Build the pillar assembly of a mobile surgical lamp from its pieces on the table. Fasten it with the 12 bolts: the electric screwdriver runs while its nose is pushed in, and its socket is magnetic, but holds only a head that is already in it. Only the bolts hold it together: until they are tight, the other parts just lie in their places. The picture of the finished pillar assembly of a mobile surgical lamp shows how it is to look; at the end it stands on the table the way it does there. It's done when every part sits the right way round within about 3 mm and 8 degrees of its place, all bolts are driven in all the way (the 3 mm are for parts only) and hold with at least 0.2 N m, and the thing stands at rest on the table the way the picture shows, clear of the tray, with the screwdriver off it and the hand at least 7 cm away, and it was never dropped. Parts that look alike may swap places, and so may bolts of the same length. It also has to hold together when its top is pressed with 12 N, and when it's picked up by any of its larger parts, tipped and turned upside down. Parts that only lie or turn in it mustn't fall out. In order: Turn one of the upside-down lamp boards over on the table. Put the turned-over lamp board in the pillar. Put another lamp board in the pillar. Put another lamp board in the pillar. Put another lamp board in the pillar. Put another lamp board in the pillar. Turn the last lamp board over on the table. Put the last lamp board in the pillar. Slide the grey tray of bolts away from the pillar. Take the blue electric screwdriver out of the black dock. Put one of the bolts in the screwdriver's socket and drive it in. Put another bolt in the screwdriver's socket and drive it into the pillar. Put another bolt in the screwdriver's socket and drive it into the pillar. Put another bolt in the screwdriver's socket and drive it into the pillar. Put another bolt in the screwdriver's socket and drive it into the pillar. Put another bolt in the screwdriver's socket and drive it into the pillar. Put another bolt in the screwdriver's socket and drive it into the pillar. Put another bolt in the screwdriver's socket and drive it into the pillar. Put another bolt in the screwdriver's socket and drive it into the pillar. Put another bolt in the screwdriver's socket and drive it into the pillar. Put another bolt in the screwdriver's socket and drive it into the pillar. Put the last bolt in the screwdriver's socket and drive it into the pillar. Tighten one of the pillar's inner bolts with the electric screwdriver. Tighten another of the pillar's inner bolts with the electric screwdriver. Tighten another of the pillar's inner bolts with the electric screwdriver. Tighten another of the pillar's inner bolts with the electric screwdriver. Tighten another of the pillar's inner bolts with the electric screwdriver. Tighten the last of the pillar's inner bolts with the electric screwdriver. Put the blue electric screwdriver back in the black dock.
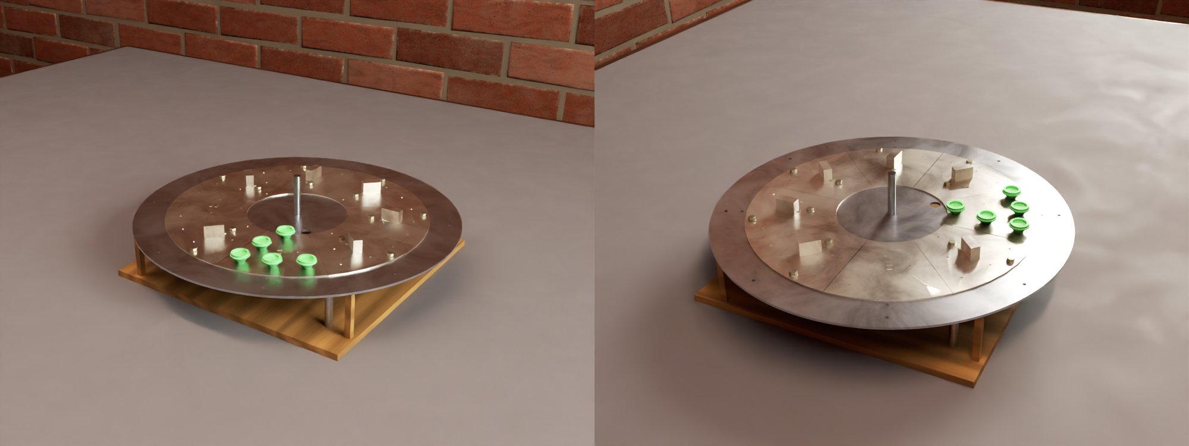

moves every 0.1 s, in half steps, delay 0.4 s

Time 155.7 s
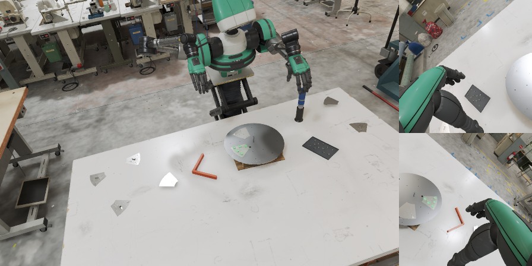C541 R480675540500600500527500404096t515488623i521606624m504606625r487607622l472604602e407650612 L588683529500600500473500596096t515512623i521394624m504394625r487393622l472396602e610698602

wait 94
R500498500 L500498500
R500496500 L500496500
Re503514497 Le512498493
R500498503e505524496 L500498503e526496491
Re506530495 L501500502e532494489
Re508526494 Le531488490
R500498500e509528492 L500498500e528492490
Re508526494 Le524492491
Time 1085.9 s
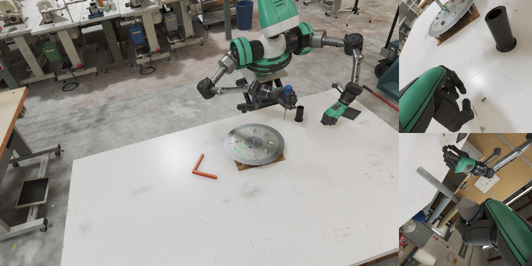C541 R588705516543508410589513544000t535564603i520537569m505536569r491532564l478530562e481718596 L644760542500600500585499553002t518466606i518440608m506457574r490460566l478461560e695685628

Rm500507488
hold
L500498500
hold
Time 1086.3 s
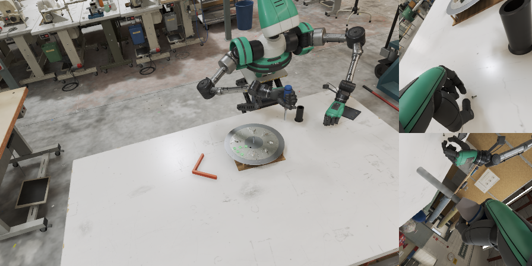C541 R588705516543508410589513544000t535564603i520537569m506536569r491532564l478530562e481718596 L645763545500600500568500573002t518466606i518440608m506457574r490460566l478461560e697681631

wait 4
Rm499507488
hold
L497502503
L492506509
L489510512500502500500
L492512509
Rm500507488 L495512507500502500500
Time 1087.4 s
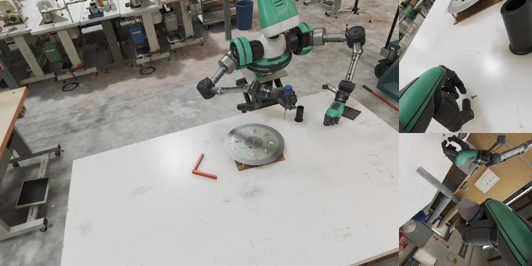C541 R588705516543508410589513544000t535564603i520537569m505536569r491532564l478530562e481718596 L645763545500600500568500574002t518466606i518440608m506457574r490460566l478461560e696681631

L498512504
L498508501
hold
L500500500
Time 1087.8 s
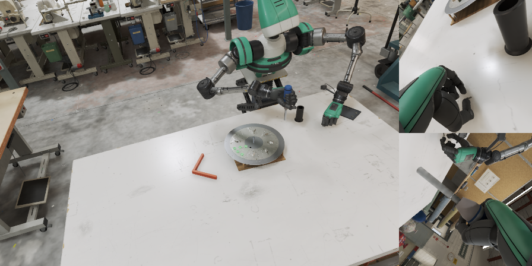C541 R588705516543508410589513544000t535564603i520537569m505536569r491532564l478530562e481718596 L643765547500600500568500573002t518466606i518440608m506457574r490460566l478461560e696681630

hold
hold
hold
Rm501507488r498510491
hold
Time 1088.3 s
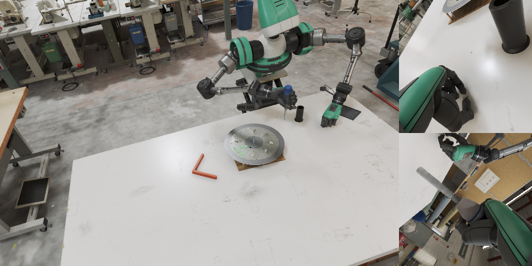C541 R588705516543508410589513544000t535564603i520537569m506536569r491531564l478530562e481718596 L643767547500600500569500573002t518466606i518441607m506457574r490460566l478461560e696682630

L500502500i500501500
hold
Rr499510491 Li500501501
hold
Rm500507488 Li500500501
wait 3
Lt500497500i500503500
Lt500496500i500505500
hold
Lt500498500i501505500
Rm499507488 Lt500498500i501505500
hold
Lt500501500i499500500
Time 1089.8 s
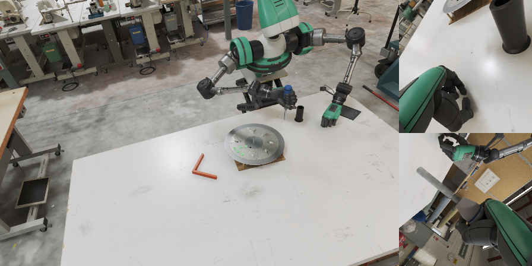C541 R588705516543508410589513544000t535564603i520537569m506536569r491532564l478530562e481718596 L643767547500600500569500573000t518463606i518443608m506457574r490460566l478461560e696682630

L501504504t500499498i500502498m500500499r500500499l501500499
Lt500497498i500503498m500500497r500500497l501499498
Ll501500497
Rm500507488 Lm500500497r500500497
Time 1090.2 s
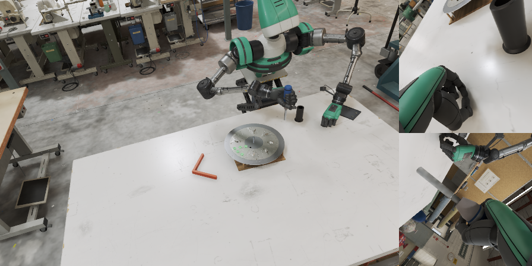C541 R588705516543508410589513544000t535564603i520537569m505536569r491532564l478530562e481718596 L643767547500600500569500573000t518461606i519447608m506457574r490460566l478461560e696682630

Lm500500497r500500497l500500498
Lm500500497r500499498l500499498
Lr500499498
Ri500506486 Ll500499499
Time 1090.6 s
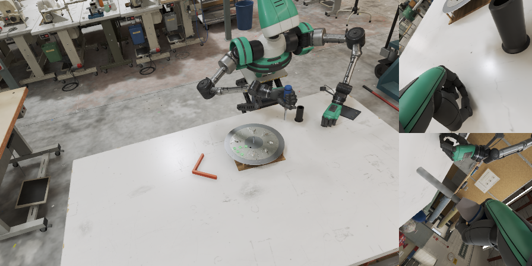C541 R588705516543508410589513544000t535564603i520537569m505536569r491532564l478530562e481718596 L643767547500600500569500573000t517461605i519448607m506457571r490460563l479461557e696682630

Lr500499499
Rm501507488
Lm500499499
R504504499503500500500 L500496500
R514518499507498499500 L500486500499504498500
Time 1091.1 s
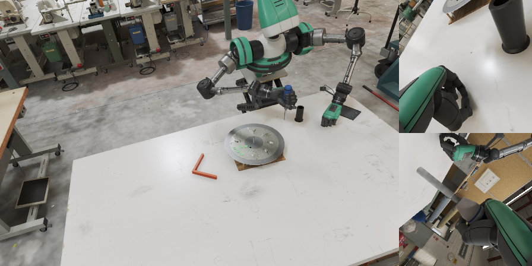C541 R588705516543508410589513544000t535564603i520537569m505536569r491532564l478530562e481718596 L643767547500600500569500573000t517461605i519448607m507457568r490459560l479460555e696682630

R530534493515496496500r499510491 L498480501495510497500t501497499
R549550488525496492500 L498482504492518494500t501496498i501504498m500500499r500500499l500500499
R566556482535494489500m500507488e558530467 L498488504488526492500m500500498r500499498l500500498
R576552476544492487500i501506487 L498494504485532491500t501495498i501505498m500500498l500499498
R581544472548490486500 L498498504484534490500i501505497m500500498r499499498l500499498
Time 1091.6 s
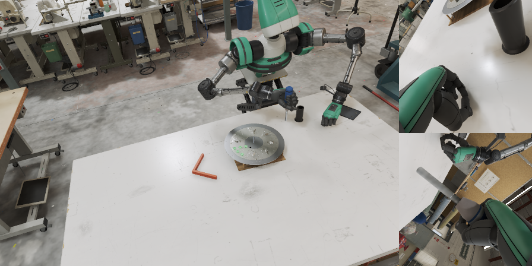C541 R590708516544511411588511545000t535564603i520537569m506536569r491532564l478530562e482719596 L643765547501600499570500571000t517461605i519448607m507456567r490458560l479460555e696682630

R584540470548490486500 L500498503482536491500t501494497m500500498r499499498e506514508
R584540467550490485500 L501498504482536491500i501506497
R585542468550490485500 L499498506481536493500l500500499
R585546474547490487500 L499500506481538493500r500500499
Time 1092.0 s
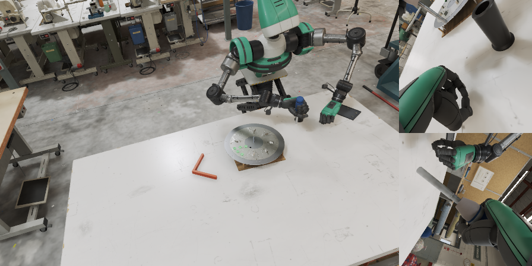C541 R607722510552532421585487550000t535564603i520537569m506536569r491532564l478530562e500727587 L643763547506599487585501553000t518461606i520448608m507455565r490457558l478459552e698684633

R584548482542492488500 L501498504481538495500m500499499
R577550496534494490500 L501498507480536498500
R570550509523496494500m499507488 L501498507480536498500
R559546518515498496500e552506504 L501498504480536498500
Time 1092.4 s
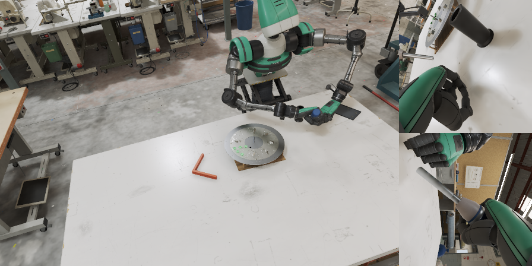C541 R623731505561549438580463548000t535564603i520537569m506536569r491532564l478530562e517729582 L643763548507596473595502531000t518461606i520448608m507456563r490457556l478458551e700687634

R549544519512500498500 L501500504480532498500e505518506
R538540521509500498500 L501502504484528500500
R527530527506500498500l500510488 L500502503487524500500
R514524530503500500500m500507488 L500508503492518499500
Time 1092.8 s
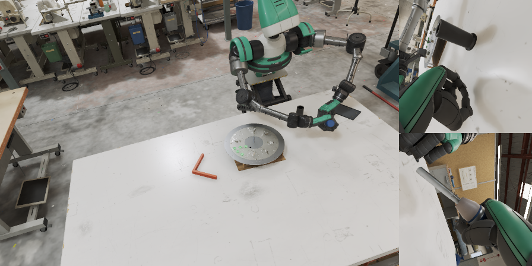C541 R640742505567557452574448542000t535564603i520537569m505536569r491532564l478530562e537729580 L642763548500591458600502504000t518461606i520449608m507455563r490457556l478458551e702693637

R506518526 L501512502494510499500
R501512517 L500512503497504500500
R501502507
L500498500
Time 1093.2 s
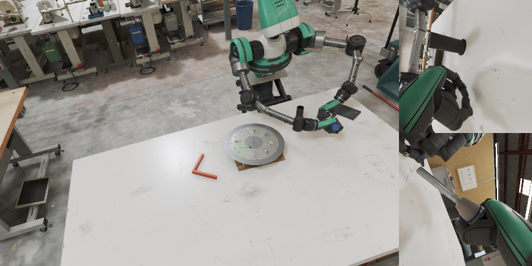C541 R648751510568559456573444539000t535564603i520537569m505536569r491532564l478530562e544733582 L642763548491586449599501484000t518461606i520449608m507455563r490457556l478458551e703697639

hold
hold
Rm501507488
L498500501
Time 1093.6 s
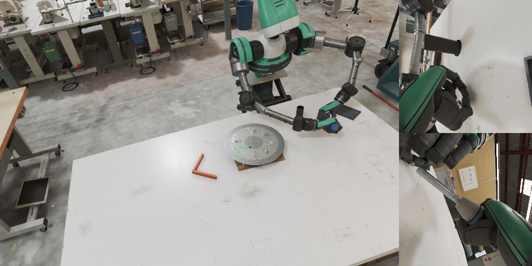C541 R648753513568559455574445539000t535564603i520537569m505536569r491532564l478530562e542735584 L642765548489585448598500481000t518461606i520449608m507455563r490457556l478458551e702699639

Rl500509487 L498504501
L498506501
L500504500
L500504500
Rm500507488 L500506500
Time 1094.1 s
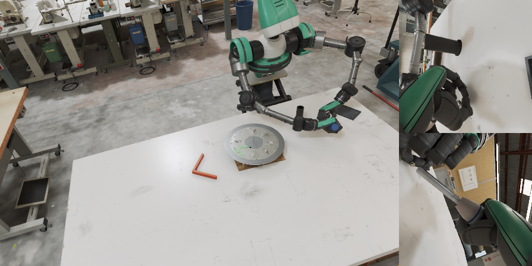C541 R648753513568559456574445539000t535564603i520537569m506536569r491532564l478530562e542735584 L642765548490585448598500481000t518461606i520449608m507455563r490457556l478458551e702699639

hold
hold
L500504500
hold
L500502500
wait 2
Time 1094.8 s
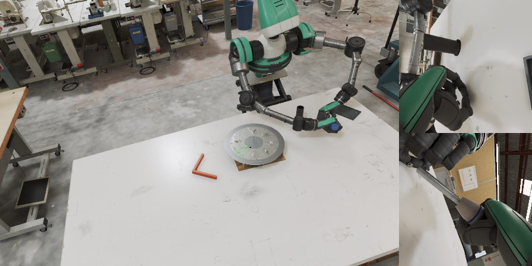C541 R648753513568559456574445539000t535564603i520537569m506536569r491532564l478530562e542735584 L642766548489585448598501481000t518461606i520449608m507455563r490457556l478458551e702700639

hold
Rm499507488
hold
hold
hold
hold
hold
Ri501507487m500507488l501510487
hold
Lt501494497
hold
hold
Rl500509487
Rm501507488
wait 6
Rm500507488
hold
hold
hold
hold
hold
R500500503m499507488
R498504504
R497506505
R497504505
R499502506
hold
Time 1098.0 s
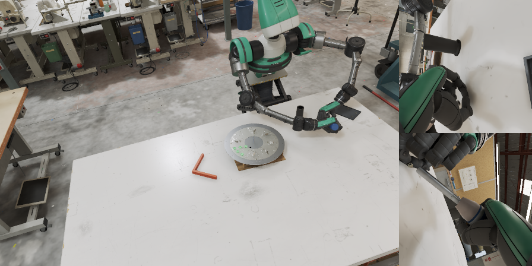C541 R648753513568559456574445539000t535564603i520537569m505536569r491532564l478530562e542735584 L642766548489585448598501481000t518461606i520449608m507455563r490457556l478458551e702700639

R501500504m500507488l500509487
R501500504
R500502503
R501504504
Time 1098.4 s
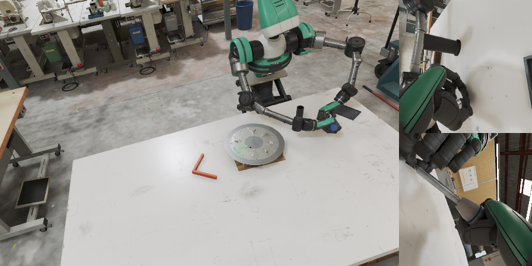C541 R648754514568559456574445539000t535564603i520537569m505536569r491532564l478530562e542737585 L642766548489585448598501481000t518461606i520449608m507455563r490457556l478458551e702700639

R502504506
R502504509
R502504509m501507488 L500500500
R502506509
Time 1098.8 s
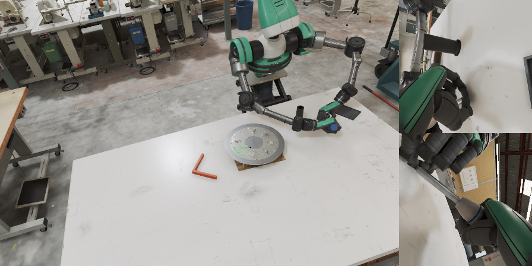C541 R648755515568559456574445539000t535564603i520537569m505536569r491532564l478530562e541737585 L642766548489585448598501481000t519461606i520449608m507455563r490457556l478458551e702700639

R504504507 L500500500
R506504508
R504502507
hold
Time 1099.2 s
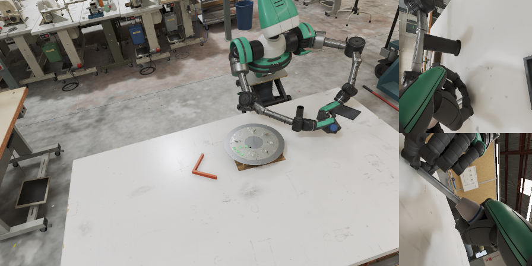C541 R648756516568559456574444539000t535564603i520537569m506536569r491532564l478530562e541737586 L642766548489585448598501481000t519461606i520449608m507455563r490457556l478458551e702700639

R500500503
R500496500m500507488
R499494498
R499494498
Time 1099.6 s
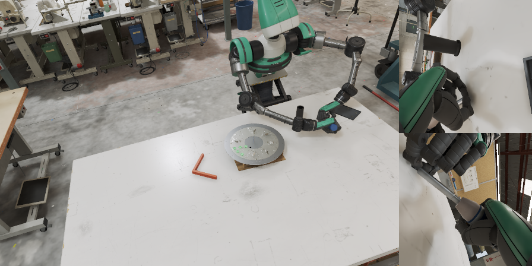C541 R648756516568559457574444539000t535564603i520537569m506536569r491532564l478530562e542738586 L642766548489585448598501481000t519461606i520449608m507455563r490457556l478458551e702700639

R496492498
R496492495i502507488
hold
R499494498
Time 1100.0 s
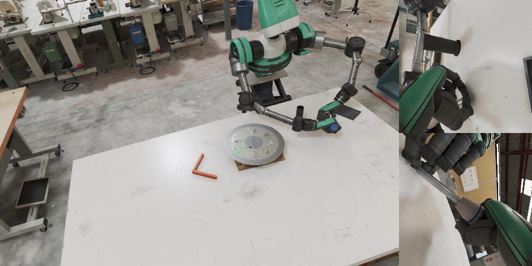C541 R648756516568559456574445539000t535564603i520537569m506536569r491532564l478530562e542737586 L642766548489585448598501481000t519461606i520449608m507455563r490457556l478458551e702700639

hold
R497496500
hold
Ri501506487m499507488
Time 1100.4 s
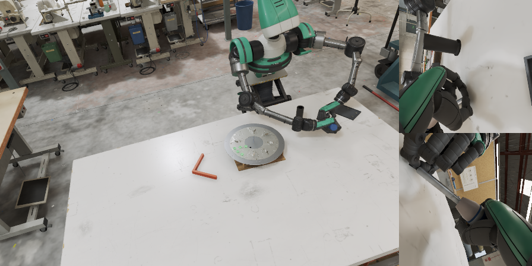C541 R648755515568559455574445539000t535564603i520537569m506536569r491532564l478530562e541737586 L642766548490585448598500481000t518461606i520449608m507455563r490457556l478458551e702699639

hold
hold
hold
L498504501t501496498i500504498
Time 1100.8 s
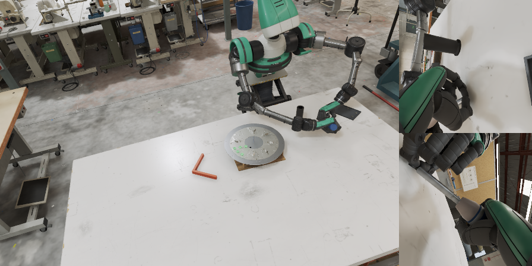C541 R648755515568558455574445539000t535564603i520537569m505536569r491532564l478530562e541737586 L642766548490585448598500481000t518461606i520449608m507455563r490457556l478458551e702699639

Lt500499500i500501500
Ri500507487 Lt500501500i500499500
Rm500507488 Lt500502500i500498500
Lt500503500i500497500
L500502503t500503500i500496501
R500498503501498502500 Lt500505501i499491501m500501503r500501502l500501501
